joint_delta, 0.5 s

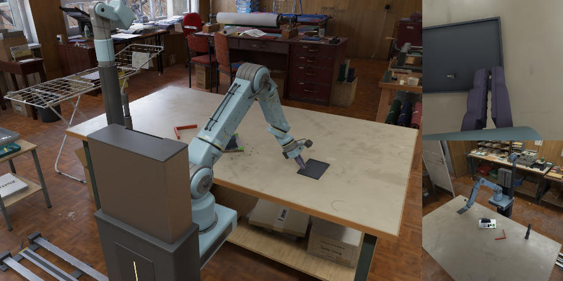R joints 12 44 1 106 -78 48 -60, 560 -219 799, 3 -61 -79, -100 -3 -1, 6. Torso joints 432. Base. Camera -696 -570 1543, 75 49 -44, 54 -84 -2

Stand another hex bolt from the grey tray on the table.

R585457646540650431348494 B500500500
